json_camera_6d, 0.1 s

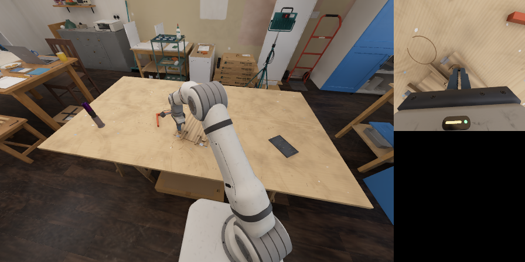R -120 -19 875, -3 68 73, -50 -64 58, 6. Base. Head 10 48. Camera 675, 0 -67 -74
{"arm": {"position": [-0.120, -0.019, 0.875], "rotation": [-0.864, 0.349, -0.362, -0.503, -0.641, 0.580], "gripper": 0.006}, "base": [0.000, 0.000, 0.000], "head": [0.182, 0.836]}

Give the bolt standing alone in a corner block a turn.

{"arm": {"position": [-0.120, -0.016, 0.875], "rotation": [-0.938, 0.232, -0.257, -0.345, -0.696, 0.630], "gripper": 0.000}, "base": [0.000, 0.000, 0.000], "head": [0.182, 0.836]}
